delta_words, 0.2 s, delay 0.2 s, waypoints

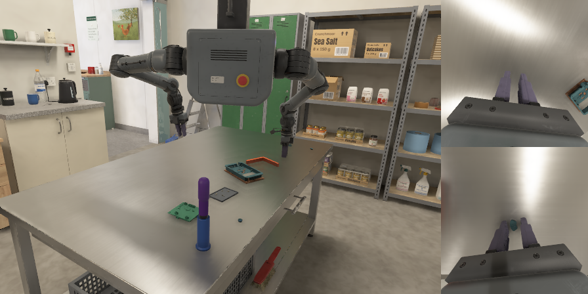R 408 545 1656, 1 100 0, 35 0 94, 28. L -212 419 1607, 18 98 9, 92 -13 -36, 20. Base. Camera 561, 1 29 96, 100 -3 0

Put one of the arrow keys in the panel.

R down 2 tipaway 0 L right 1 tipaway 0 B500500500
